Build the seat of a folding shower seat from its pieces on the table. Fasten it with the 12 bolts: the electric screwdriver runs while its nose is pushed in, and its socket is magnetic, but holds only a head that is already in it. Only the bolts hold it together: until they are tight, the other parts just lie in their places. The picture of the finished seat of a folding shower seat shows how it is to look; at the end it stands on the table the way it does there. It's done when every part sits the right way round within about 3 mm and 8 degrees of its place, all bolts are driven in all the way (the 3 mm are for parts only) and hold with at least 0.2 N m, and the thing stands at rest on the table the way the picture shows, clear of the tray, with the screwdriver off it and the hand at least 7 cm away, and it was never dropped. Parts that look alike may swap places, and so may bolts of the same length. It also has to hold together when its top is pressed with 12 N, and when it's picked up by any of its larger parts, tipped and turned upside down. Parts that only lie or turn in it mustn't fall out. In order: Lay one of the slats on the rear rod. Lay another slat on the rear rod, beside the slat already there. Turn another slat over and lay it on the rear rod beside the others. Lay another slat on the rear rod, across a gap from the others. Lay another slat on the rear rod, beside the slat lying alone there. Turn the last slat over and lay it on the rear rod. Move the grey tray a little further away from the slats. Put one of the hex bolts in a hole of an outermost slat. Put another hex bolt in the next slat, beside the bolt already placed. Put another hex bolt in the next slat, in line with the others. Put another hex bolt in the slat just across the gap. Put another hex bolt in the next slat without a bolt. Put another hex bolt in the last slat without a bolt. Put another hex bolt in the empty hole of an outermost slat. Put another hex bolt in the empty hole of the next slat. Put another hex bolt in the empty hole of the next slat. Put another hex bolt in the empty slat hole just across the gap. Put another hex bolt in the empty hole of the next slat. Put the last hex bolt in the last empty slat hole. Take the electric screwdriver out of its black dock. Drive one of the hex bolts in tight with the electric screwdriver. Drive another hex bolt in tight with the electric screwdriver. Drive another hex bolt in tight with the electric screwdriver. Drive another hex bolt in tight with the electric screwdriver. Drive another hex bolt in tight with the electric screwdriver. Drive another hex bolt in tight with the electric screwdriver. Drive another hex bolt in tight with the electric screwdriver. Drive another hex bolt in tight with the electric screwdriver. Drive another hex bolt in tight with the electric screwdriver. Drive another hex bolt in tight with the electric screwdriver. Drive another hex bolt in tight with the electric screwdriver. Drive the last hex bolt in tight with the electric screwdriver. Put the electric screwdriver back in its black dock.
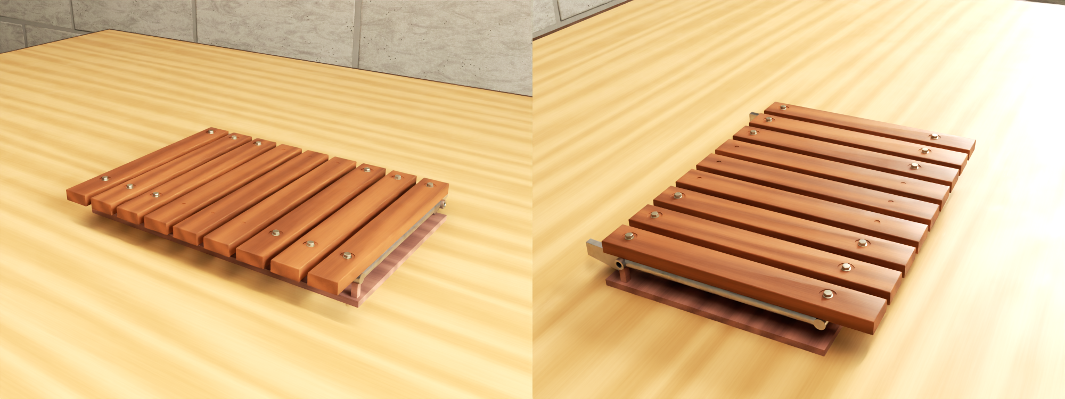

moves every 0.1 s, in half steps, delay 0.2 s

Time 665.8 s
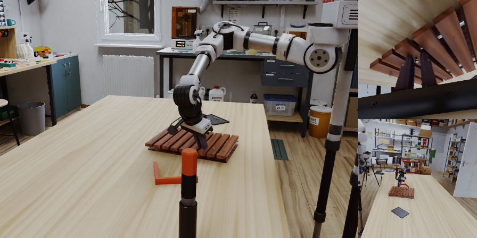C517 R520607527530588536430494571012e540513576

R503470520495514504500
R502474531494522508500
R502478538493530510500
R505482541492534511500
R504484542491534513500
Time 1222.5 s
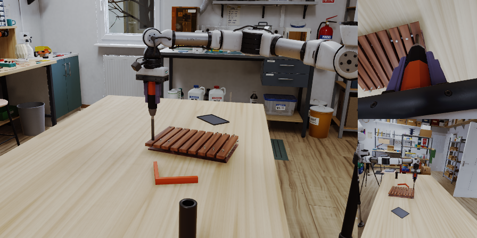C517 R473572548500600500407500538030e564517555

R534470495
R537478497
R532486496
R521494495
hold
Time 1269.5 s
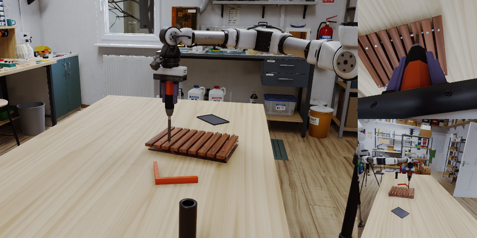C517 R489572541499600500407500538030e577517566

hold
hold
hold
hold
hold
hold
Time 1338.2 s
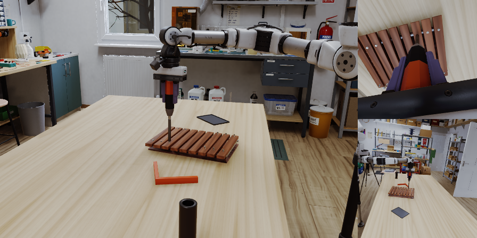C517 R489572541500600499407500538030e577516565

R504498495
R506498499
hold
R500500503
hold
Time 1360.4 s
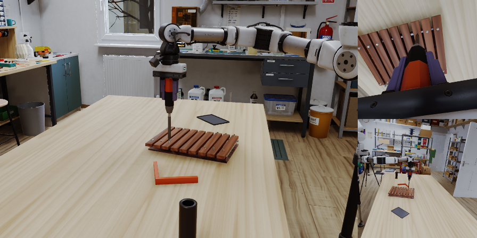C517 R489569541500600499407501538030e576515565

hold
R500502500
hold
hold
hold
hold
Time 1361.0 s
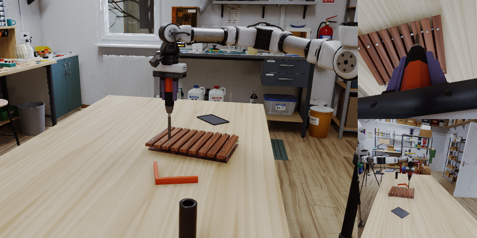C517 R489569541500600499407501538030e576515565

hold
hold
hold
hold
hold
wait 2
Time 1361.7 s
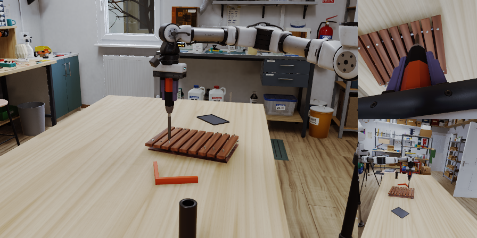C517 R489569541500600499407501538030e576515565

hold
R500502500
R500500500
R500496500
R500494500
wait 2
R500500500
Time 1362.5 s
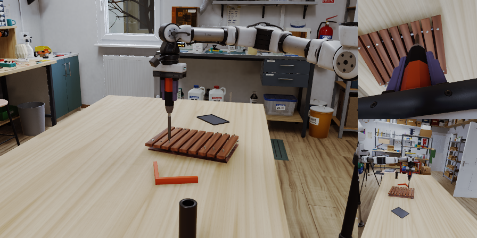C517 R489569541500600499407501538030e576515565

R500500503
R500500503
hold
R498498499
R500498497
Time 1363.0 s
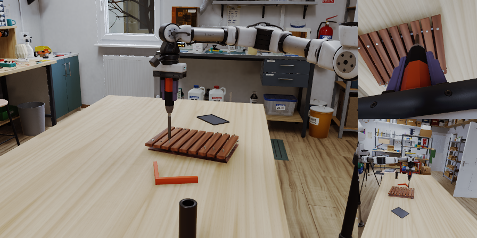C517 R489569542500600499407501538030e576515565

hold
R503498500
hold
R500498503
R499498502
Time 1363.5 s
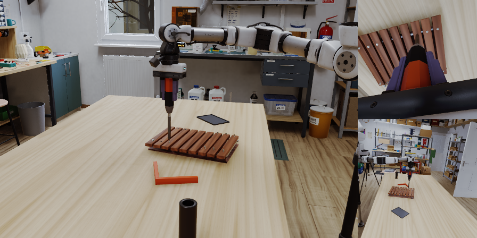C517 R489569542500600499407501538030e577515565

hold
hold
R501498498
hold
R500500500
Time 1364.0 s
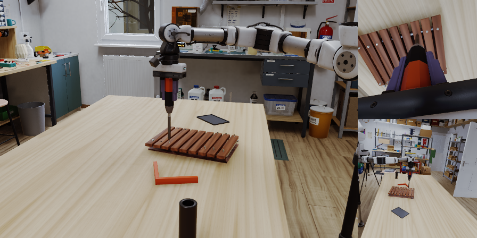C517 R489569542500600499407501538030e576515565

hold
R500502500
hold
hold
hold
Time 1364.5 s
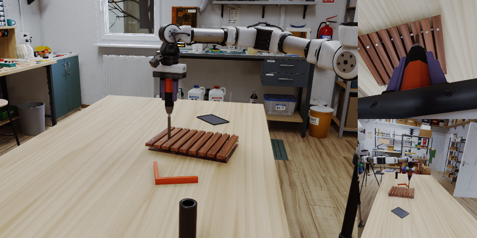C517 R489570542500600499407501538030e576515565

hold
hold
hold
hold
hold
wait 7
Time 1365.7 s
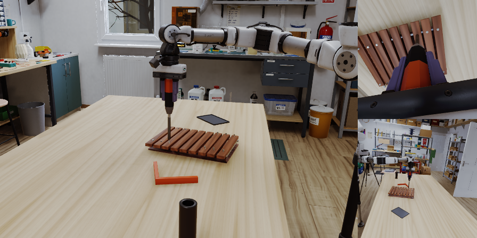C517 R489570542500600499407501538030e576515565

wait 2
R501498498
R501500498
R502502501
R502502501
R502502501
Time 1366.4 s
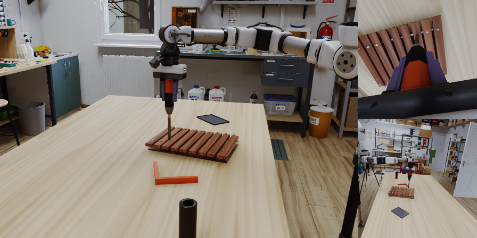C517 R489570541500600499407500538030e576515565

R503500500501500498500
R502500501
R500500500
hold
hold
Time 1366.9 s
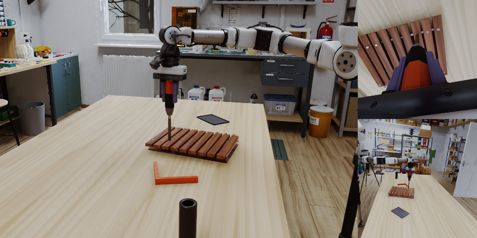C517 R489571542500600499407501538030e577516565

hold
hold
hold
hold
hold
hold
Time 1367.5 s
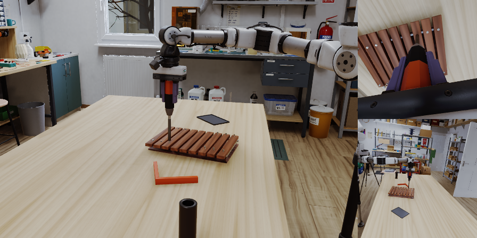C517 R489571541500600500407501538030e576516565

hold
hold
hold
hold
hold
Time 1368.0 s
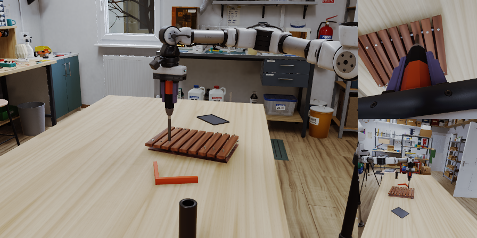C517 R489571542500600499407500538030e576516565

R501500498
R502502497
R504502498
hold
hold
hold
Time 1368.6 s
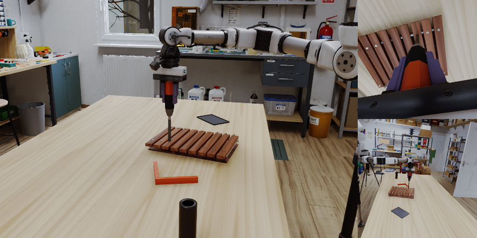C517 R489572541500600500407500538030e577516566

hold
hold
hold
hold
hold
hold
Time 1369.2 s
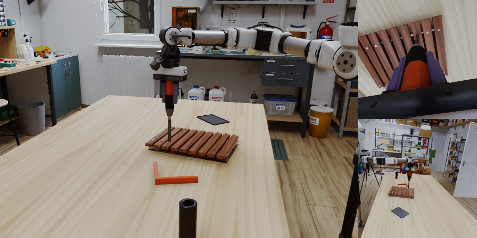C517 R489572541500600500407500538030e577516566

R502500501500500497500
hold
hold
hold
hold
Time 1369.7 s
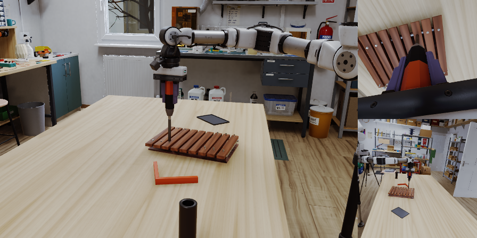C517 R489572541500600499407500538030e577516566

hold
hold
hold
hold
hold
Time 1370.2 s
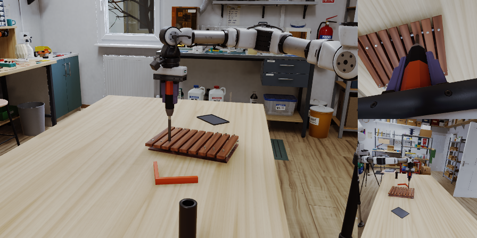C517 R489572541500600500407500538030e577516566

hold
hold
hold
hold
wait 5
R501500498
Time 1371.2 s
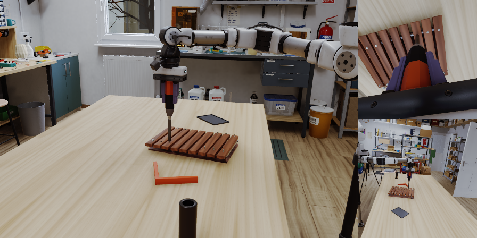C517 R489572541500600499407500538030e577516566

hold
hold
hold
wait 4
R502498501
hold
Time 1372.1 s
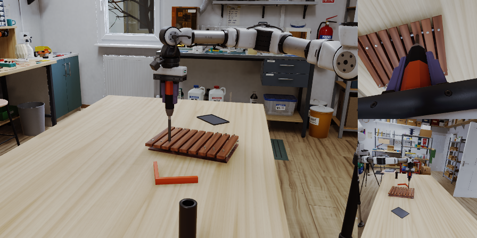C517 R489572541500600500407500538030e577516565

R500498503
R499498502
hold
R500498497
hold
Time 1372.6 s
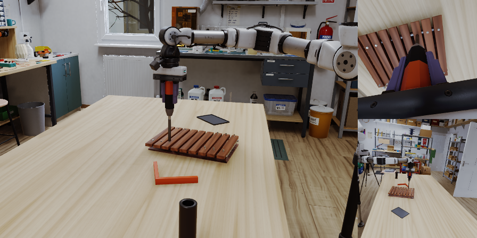C517 R489572541501600499407501538030e576516565

R502498497
R504500498
R504498501
hold
R499498502
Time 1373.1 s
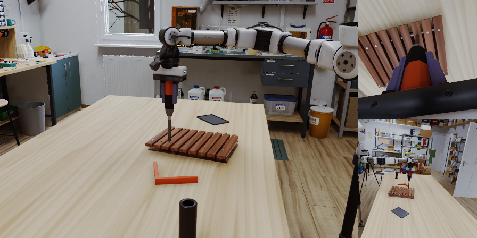C517 R489572541500600500407500538030e577516565

hold
R498498499
R500500497
R502500497
hold
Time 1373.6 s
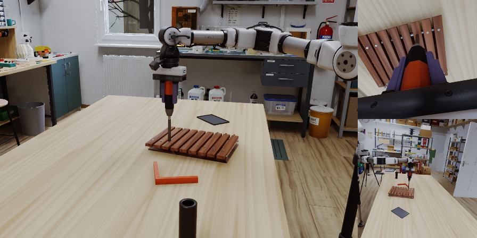C517 R489572541501600500407501538030e576516565

R503500500
R502500501
hold
R503500500
hold
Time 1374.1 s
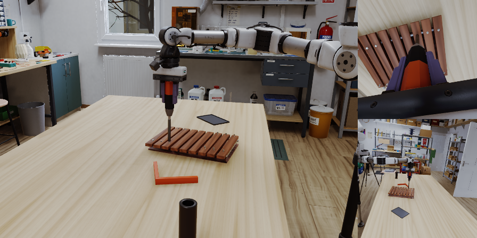C517 R489572541500600500407500538030e576516565

hold
R503500500
hold
hold
hold
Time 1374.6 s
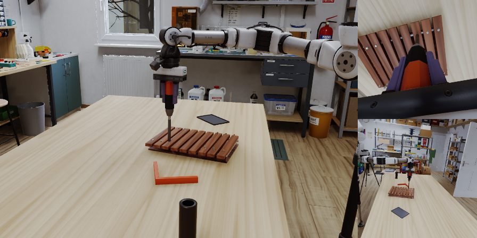C517 R489572541500600500407500538030e577516565

hold
hold
hold
hold
hold
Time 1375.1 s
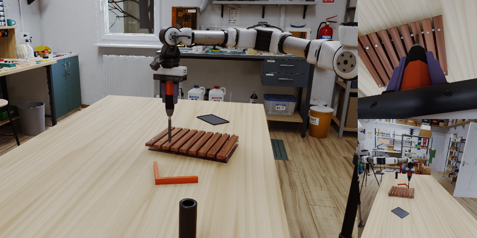C517 R489572541500600500407500538030e577516565

hold
hold
hold
hold
hold
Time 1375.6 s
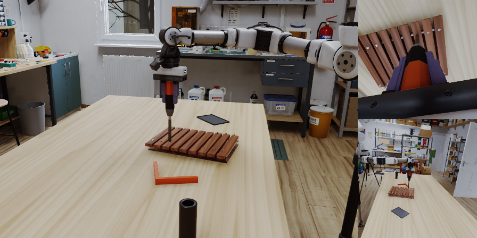C517 R489572541500600500407500538030e577516565

hold
hold
hold
hold
hold
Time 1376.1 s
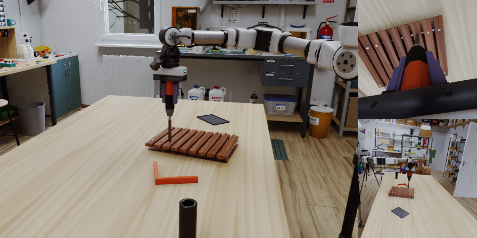C517 R489572541501600500407501538030e577516565

hold
hold
hold
hold
hold
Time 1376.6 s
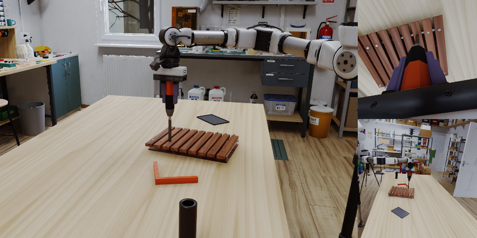C517 R489572541501600500407501538030e576516565

hold
hold
hold
hold
hold
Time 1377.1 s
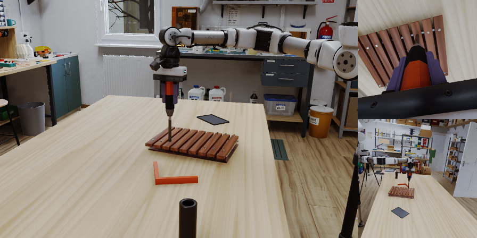C517 R489572541501600500407501538030e576516565

hold
hold
hold
hold
hold
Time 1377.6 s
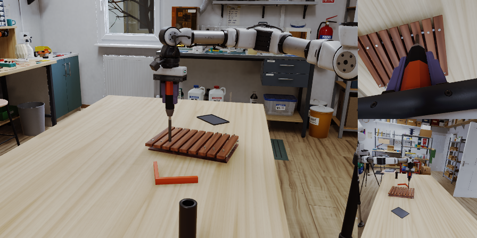C517 R489572541501600500407501538030e576516565

hold
hold
hold
hold
hold
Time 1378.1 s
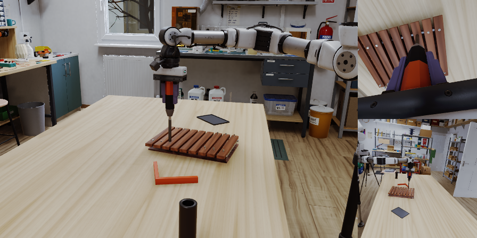C517 R489572541501600500407501538030e576516565

hold
hold
hold
hold
hold
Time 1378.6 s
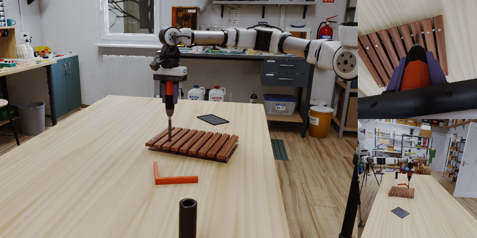C517 R489572541501600500407501538030e576516565

R500498503
hold
R498498503
R497498500
R497496498
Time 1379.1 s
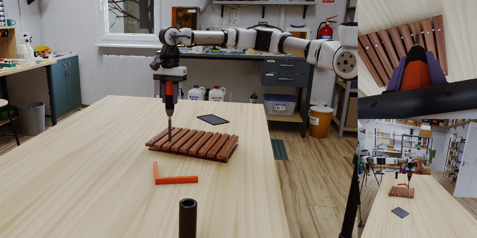C517 R489572541501600499407501538030e576516565

R498496496
R500498497
R503498500
hold
R502498504
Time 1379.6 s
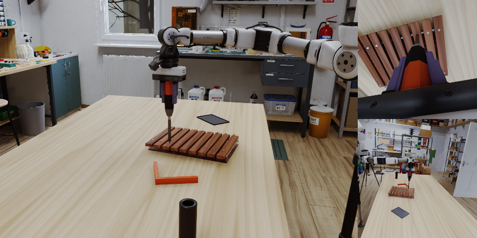C517 R489572541501600500407501538030e576516565

R500498503
R499496502
hold
R498498499
R501498498502500501500
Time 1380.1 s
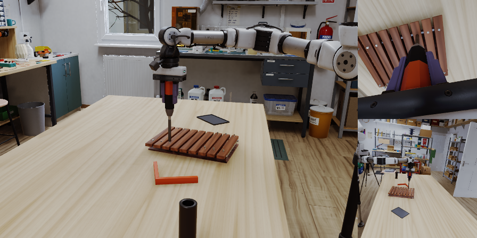C517 R489572541501600499407501538030e576516565

R503498500
R503498502
hold
hold
hold
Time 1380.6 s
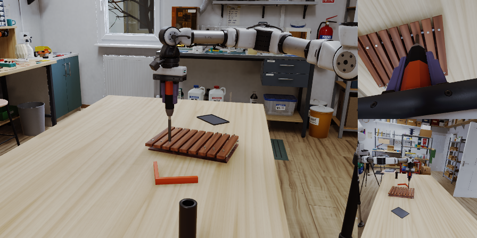C517 R489572541500600499407501538030e577516565

hold
hold
hold
hold
hold
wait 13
